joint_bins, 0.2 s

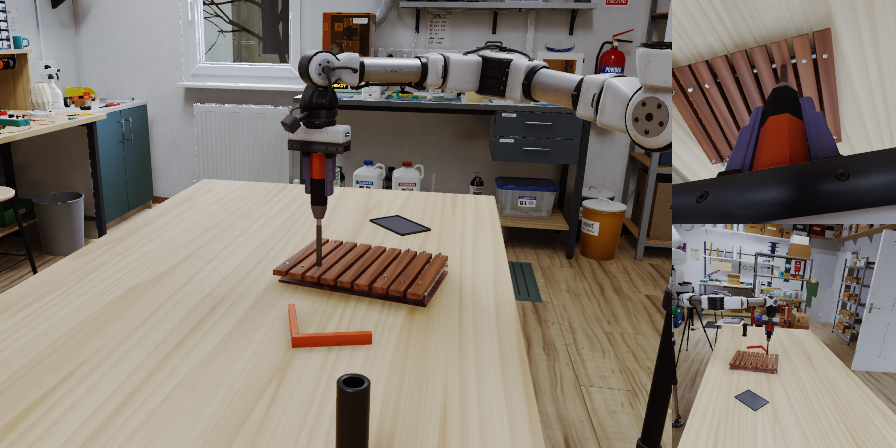R joints 53 96 -89 82 -84 92 -47, 812 -121 206, -1 1 -100, 97 -24 -1, 31. Torso joints 658. Base. Camera 604 1042 494, 14 -95 -29, -99 -15 1

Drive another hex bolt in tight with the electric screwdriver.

127 128 128 126 128 128 127 0 128 128 128 128
